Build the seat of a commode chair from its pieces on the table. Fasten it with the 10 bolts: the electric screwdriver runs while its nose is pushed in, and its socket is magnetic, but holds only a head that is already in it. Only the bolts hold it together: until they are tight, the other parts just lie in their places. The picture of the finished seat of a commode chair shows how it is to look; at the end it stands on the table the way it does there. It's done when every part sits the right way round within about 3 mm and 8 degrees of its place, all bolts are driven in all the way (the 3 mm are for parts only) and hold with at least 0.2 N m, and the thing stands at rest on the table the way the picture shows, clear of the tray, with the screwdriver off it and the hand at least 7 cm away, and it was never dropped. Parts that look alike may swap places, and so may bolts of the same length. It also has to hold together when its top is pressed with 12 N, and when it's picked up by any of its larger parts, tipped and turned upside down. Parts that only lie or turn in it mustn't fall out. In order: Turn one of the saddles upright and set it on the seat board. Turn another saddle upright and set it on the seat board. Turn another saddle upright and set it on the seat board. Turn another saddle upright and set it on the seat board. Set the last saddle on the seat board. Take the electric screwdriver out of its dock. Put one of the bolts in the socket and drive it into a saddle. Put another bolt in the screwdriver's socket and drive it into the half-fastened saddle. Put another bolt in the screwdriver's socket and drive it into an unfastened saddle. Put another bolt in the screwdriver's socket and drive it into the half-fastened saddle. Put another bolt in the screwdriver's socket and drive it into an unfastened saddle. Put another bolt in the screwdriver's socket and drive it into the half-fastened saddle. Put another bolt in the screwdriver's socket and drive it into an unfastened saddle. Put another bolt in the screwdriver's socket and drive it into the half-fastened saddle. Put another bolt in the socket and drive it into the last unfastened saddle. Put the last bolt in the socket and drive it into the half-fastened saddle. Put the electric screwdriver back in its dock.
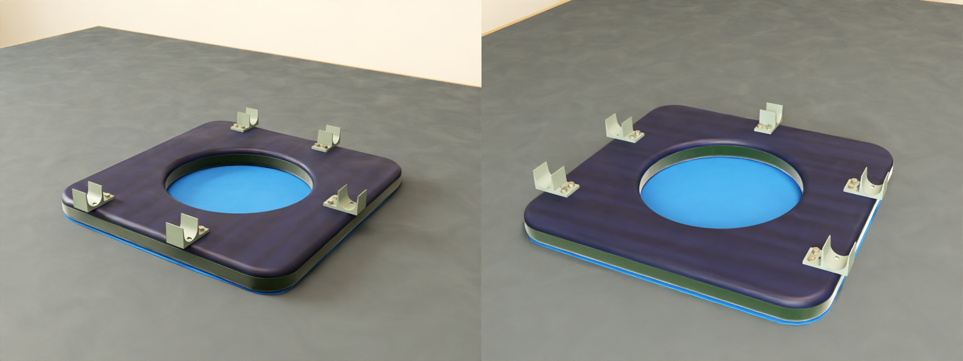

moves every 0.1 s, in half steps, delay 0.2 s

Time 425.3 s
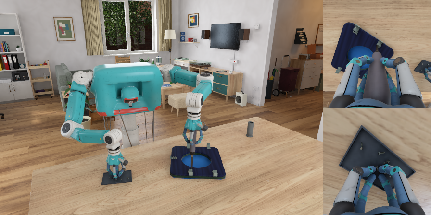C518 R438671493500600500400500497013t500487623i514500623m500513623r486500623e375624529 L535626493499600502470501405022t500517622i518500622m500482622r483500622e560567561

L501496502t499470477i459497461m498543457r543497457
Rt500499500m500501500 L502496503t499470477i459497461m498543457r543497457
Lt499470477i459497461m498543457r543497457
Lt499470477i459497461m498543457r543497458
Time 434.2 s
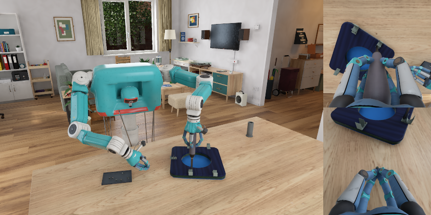C518 R478665500566572521476548415000t500496623i505500623m500506624r494500624e383625531 L535629493499600501470501405022t500517622i518500622m500482622r483500622e559569561

Lt499470477i459497462m498543458r543497458
Lt499470477i459497462m498543458r543497458
Lt499470477i459497462m498543458r543497458
Lt499470477i459497462m498543458r543497458
Lt499470477i459497462m498543458r543497458
Lt499470477i459497462m498543458r543497458
Lt499470477i459497462m498543458r543497458
Lt499470477i459497462m498543458r543497458
Lt499470477i459497462m498543458r543497458
Lt499470477i459497462m498543458r543497458
Lt499470477i459497462m498543458r543497458
Lt499470477i459497462m498543458r543497458
Lt499470477i459497462m498543458r543497458
Lt499470477i459497462m498543458r543497458
Lt499470477i459497462m498543458r543497458
Lt499470477i459497462m498543458r543497458
Lt499470477i459497462m498543458r543497458
Lt499470477i459497462m498543458r543497458
Lt499470477i459497462m498543458r543497458
Lt499470477i459497462m498543458r543497458
Lt499470477i459497462m498543458r543497458
Lt499470477i459497462m498543458r543497458
Lt499470477i459497462m498543458r543497458
Lt499470477i459497462m498543458r543497458
L498504501t499470477i459497462m498543458r543497458
L500482503t499470477i459497462m498543458r543497458
L498458504500496500500i459497462m498543459r543497458
L484444509498474507500t499470477i459497461m498543457r543497457
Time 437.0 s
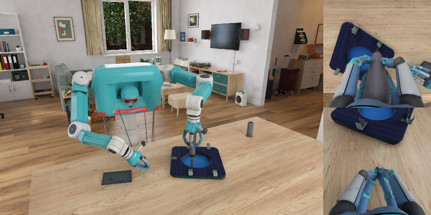C518 R478665500566572522476548415000t500496623i505500623m500506624r494500624e383625531 L535628493499600502470501405022t500517622i518500622m500482622r483500622e559568561

L470440517496450515500i459497462m498543458r543497458
L462460523500436520500t499470477i459497462m498543458r543497458
L459478523502426523500t499470477i459497462m498543458r543497458
L455490523503422525500i459497462m498543458r543497458
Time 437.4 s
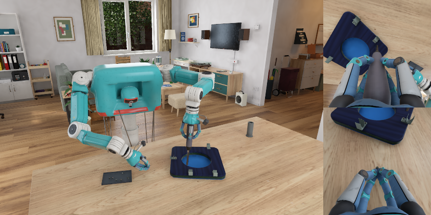C518 R478664500566572522476548415000t500496623i505500623m500506624r494500624e383625531 L530618496489599499502499400022t500517622i518500622m500482622r483500622e563565564

L453492524507424527500i459497462m498543458r543497458
L455496526513424528500i459497462m498543458r543497458
L455496526514424529500i459497462m498543458r543497458
L455500526517424530500i459497462m498543458r543497458
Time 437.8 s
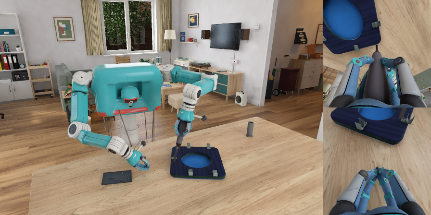C518 R478664500566572522476548415000t500496623i505500623m500506624r494500624e383625531 L519617501472596493556511418022t500517622i518500622m500482622r483500622e568568569

L453500524520428530500i459497462m498543458r543497458
L455504523524432529500i459497462m498543458r543497458
L455508520523438528500i459497462m498543458r543497458
L465514513517458520500i459497462m498543458r543497458
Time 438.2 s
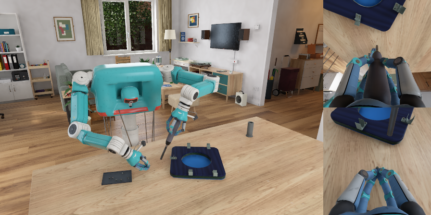C518 R478664500566572522476548415000t500496623i505500623m500506624r494500624e383625531 L510618505459590488584532456022t500517622i518500622m500482622r483500622e571571572

L476514505508480511500i459497462m498543458r543497458
L486512501i459497462m498543458r543497458
L491508502i459497462m498543458r543497458
Li459497462m498543458r543497458
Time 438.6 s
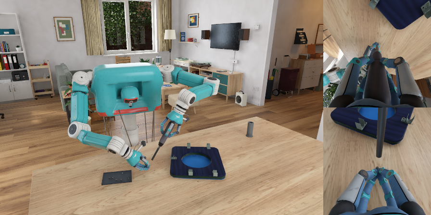C518 R478665500566572522476548415000t500496623i505500623m500506624r494500624e383625531 L503622507451586485587547484022t500517622i518500622m500482622r483500622e571575574

Li459497462m498543458r543497458
Li459497462m498543458r543497458
Li459497462m498543458r543497458
Li459497462m498543458r543497458
Li459497462m498543458r543497458
Li459497462m498543458r543497458
Li459497462m498543458r543497458
Li459497462m498543458r543497458
Li459497462m498543458r543497458
Li459497462m498543458r543497458
Li459497462m498543458r543497458
Li459497462m498543458r543497458
Li459497462m498543458r543497458
Li459497462m498543458r543497458
Li459497462m498543458r543497458
Li459497462m498543458r543497458
Li459497462m498543458r543497458
Li459497462m498543458r543497458
Li459497462m498543458r543497458
Li459497462m498543458r543497458
Li459497462m498543458r543497458
Li459497462m498543458r543497458
Li459497462m498543458r543497458
Li459497462m498543458r543497458
Li459497462m498543458r543497458
L498502501i459497462m498543458r543497458
L496510501i459497462m498543458r543497458
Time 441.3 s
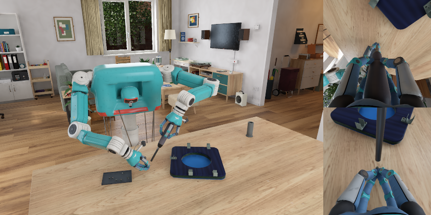C518 R478665500566572522476548415000t500496623i505500623m500506624r494500624e383625531 L503623507451586486587547483022t500517622i518500622m500482622r483500622e571576574

L493516500i459497462m498543458r543497458
L493518500i459497462m498543458r543497458
L491514502i459497462m498543458r543497458
R498494501 L493508500499502498500i459497462m498543458r543497458
